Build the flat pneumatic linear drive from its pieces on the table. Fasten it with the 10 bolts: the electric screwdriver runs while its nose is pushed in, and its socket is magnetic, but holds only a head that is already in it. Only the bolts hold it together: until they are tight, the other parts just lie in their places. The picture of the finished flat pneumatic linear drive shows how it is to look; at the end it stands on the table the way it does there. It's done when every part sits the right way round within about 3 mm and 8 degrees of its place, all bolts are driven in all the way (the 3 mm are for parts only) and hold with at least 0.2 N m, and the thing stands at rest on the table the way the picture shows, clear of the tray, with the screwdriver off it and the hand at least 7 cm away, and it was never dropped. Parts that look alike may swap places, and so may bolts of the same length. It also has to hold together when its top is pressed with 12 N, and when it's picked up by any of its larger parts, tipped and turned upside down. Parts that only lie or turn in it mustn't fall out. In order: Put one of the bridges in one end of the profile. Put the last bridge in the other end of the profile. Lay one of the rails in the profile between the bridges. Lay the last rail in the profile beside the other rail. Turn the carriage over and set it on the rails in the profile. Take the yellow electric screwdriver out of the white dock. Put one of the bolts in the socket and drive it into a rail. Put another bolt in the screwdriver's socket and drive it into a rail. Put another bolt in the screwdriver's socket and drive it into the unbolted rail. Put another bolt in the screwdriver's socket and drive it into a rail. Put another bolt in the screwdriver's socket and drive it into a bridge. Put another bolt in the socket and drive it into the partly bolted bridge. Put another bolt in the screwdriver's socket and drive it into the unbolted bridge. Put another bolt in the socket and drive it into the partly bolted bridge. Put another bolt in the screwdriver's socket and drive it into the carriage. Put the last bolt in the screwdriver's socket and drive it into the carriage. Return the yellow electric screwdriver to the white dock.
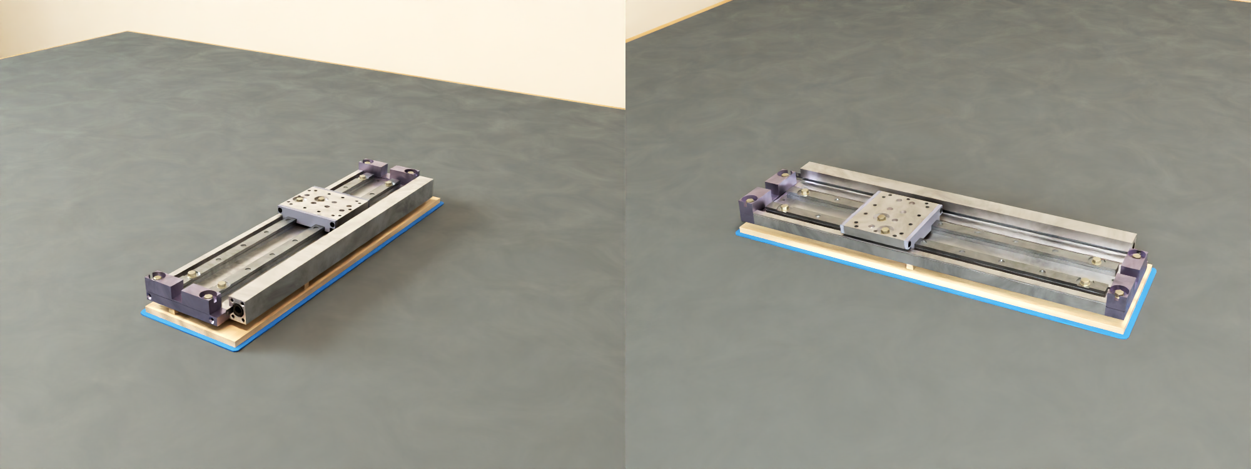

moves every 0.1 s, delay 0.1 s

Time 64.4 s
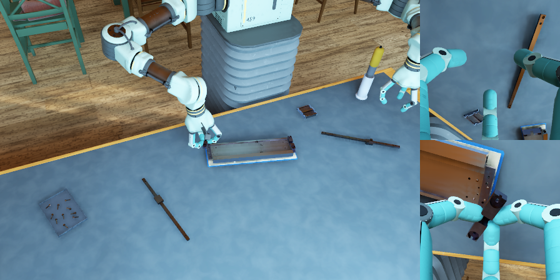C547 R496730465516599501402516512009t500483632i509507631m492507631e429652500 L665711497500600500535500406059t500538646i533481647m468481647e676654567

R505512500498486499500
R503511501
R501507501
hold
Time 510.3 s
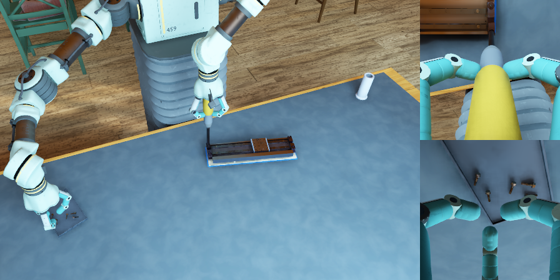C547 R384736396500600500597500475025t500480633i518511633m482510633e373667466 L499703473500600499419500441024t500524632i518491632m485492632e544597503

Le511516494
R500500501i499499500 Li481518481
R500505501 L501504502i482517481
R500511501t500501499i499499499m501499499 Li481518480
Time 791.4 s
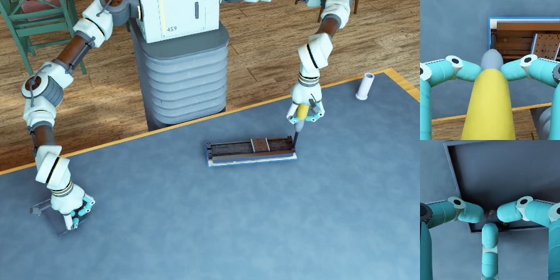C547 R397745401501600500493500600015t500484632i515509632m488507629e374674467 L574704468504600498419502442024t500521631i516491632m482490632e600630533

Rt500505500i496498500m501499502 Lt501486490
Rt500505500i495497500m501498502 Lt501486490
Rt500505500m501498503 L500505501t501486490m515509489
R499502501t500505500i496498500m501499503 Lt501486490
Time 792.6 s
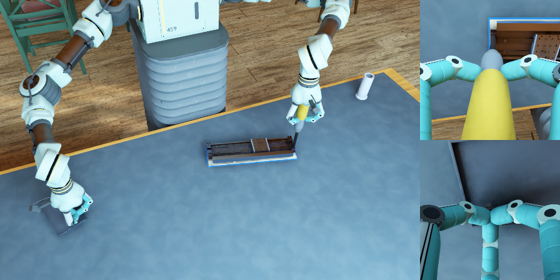C547 R398742402500600500492500600000t500494633i507505633m494504632e373672467 L574705468504600498419502442024t500521631i516491632m482490631e600630532

R500489501 Lt501486490
L500505502t501486490
R501497501 Lt501486490
Lt501486490i483515482m517507489
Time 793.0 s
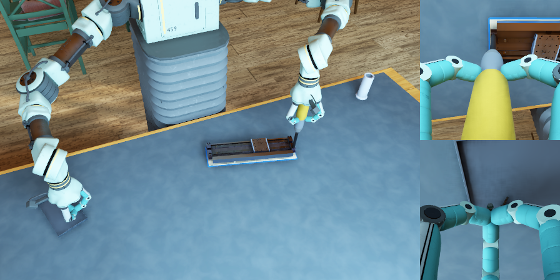C547 R398738402500600500493500600000t500494633i507505633m494505632e372670467 L574705468504600498419502441024t500521631i515489632m481491631e600630532

L500505503i486520482m519502490
Li486517484
L501505502500500500500
hold
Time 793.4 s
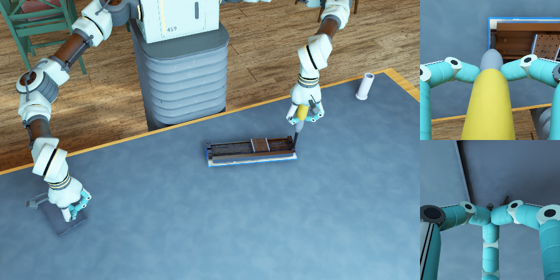C547 R398738402500600500493500600000t500494633i507505633m494505632e372670467 L574705468504600498419502441025t500521631i515489632m481491631e600630532

Li483517482
hold
Li483517483
Li484516483
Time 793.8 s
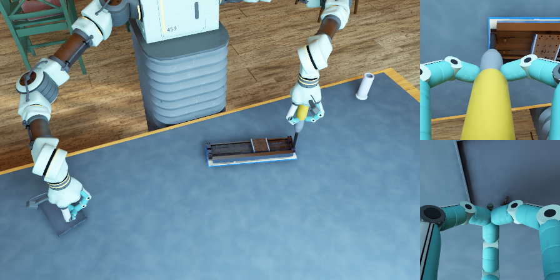C547 R398738402500600500493500600000t500494633i507505633m494505632e372670467 L574705468504600499419502441025t500521631i515489632m481491631e600630532

Lm517505490
Li484517483
hold
hold
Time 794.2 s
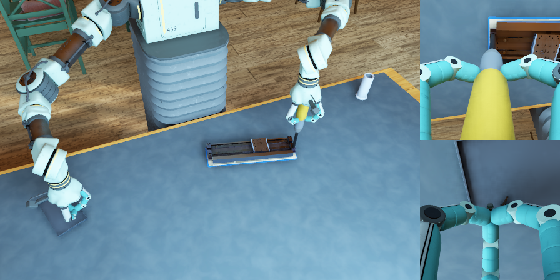C547 R398738402500600500493500600000t500494633i507505633m494505632e372670467 L574705468504600499419502441024t500521631i516489632m482491631e600630532

Lm516505490
L501505502
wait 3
Lm516504490
R502496501500499499500
R503492502500497499500
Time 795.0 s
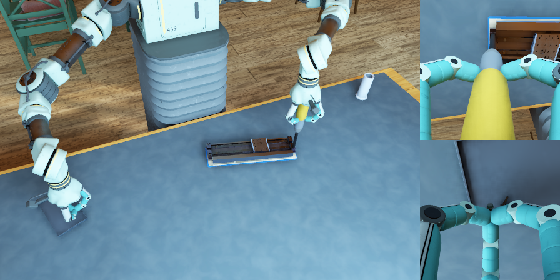C547 R398738402500600500493500600000t500494633i507505633m494505632e372670467 L574705468504600499419502441025t500521631i516490632m482490631e600630532

R509488504499491497500 L501504502
R516486508499484495500 L502503502
R526488512499474491500 L502499502i484517483
R534491515498465488500 L501494502
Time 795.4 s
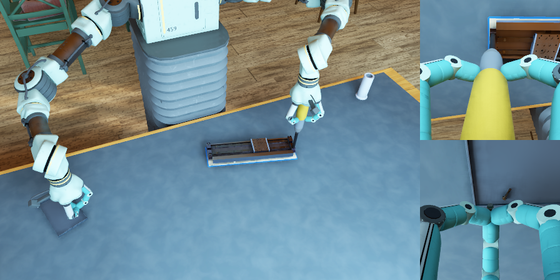C547 R401735403503600499483501598000t500494633i507505633m494505632e370669468 L574705468504600499419502441025t500521631i516490632m482490631e600630532

R541495517496459486500 L500485501499501500500
R542497519494457485500 L498476500499501501500
R543499520493456485500 L490468495497503504500
R542499519491457485500 L478471491496506509500i482515483
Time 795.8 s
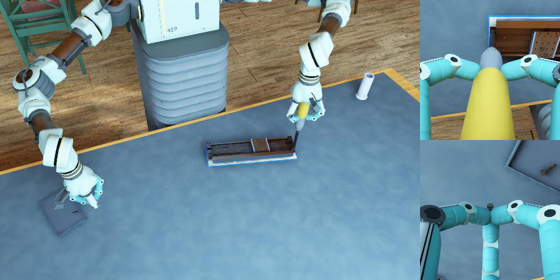C547 R415733408519598500440511579000t500494633i507505633m494505632e368669469 L574701468503600499419502442025t500521632i518491632m484489631e600628533

R543499518488457484500 L465482485494509514500
R543498517486458483500e505515502 L456493478492511518500i480514482m513507490
R543498518484458483500 L450501473492513521500
R544498518483459483500 L447503470491514522500
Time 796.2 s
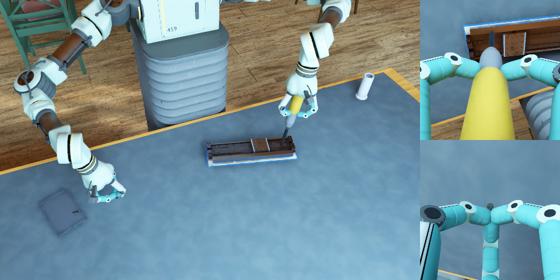C547 R431733415537593502412534534000t500494633i507505633m494505632e368673471 L563694463488599493414486450025t500521632i519492632m484488631e599628531

R544498518481460483500 L446503470491514523500t501486490m513508491
R543498519479462483500 L446503472491514523500t501486490
R543498519476463483500 L447504472491513523500t501486490i479514481
R544499519475464482500 L448506471490513523500t501486490m513508490
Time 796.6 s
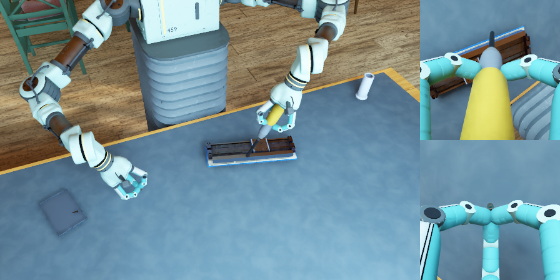C547 R447732421554584505418553479000t500494633i507505633m494505632e370678472 L542695451459590488415457468025t500521632i518492632m484488632e595638524

R544499519474465482500 L448508472491512521500t501486490i479513481
R543500519473467482500 L450512475492511519500t501486490
R538502517474471484500 L452516481494509514500t501486490m513509490
R532506515477476487500 L456521487496506510500t501486490
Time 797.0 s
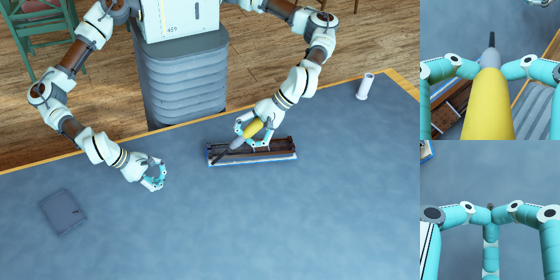C547 R464732427568573507451553431000t500494633i507505633m494505632e373684473 L523698441435575487426434487025t500521632i518491632m484488632e587651514

R522508511483483491500 L464520493t501486490
R513509508490490494500 L475516497t501486490
R506505503 L486509500t501486490m513509490
Lt501486490
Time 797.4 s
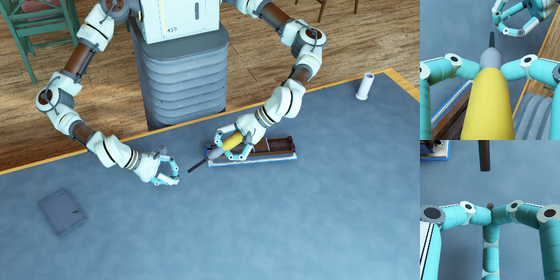C547 R473735431576565508476539411000t500494633i507505633m494505632e377690474 L509705436428569489432427493025t500521632i518491632m484489632e578660508

Lt501486490
Lt501486490i479513481
Lt501486490
Lt501486490
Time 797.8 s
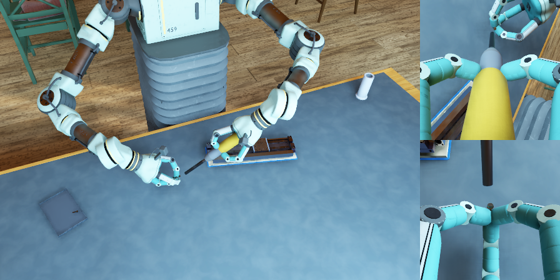C547 R474736431576564508478538410000t500494633i507505633m494505632e377691474 L507707436428569489432427493025t500521632i518491632m484489632e578661508

Lt501486490
R500499502 Lt501486490
Lt501486490
Lt501486490m513510489
Lt501486490
Lt501486490
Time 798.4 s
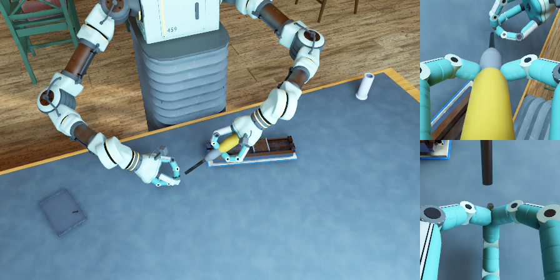C547 R474736431576564508477538410000t500494633i507505633m494505632e377691475 L507707436428569489432427493025t500521632i517491632m483489632e578661508

Lt501486490
Lt501486490
Lt501486490
Lt501486490
Lt501486490
Lt501486490
Lt501486490
Lt501486490
Lt501486490
Lt501486490
Lt501486490
R503498502 Lt501486490i479513481
R507496503 Lt501486490
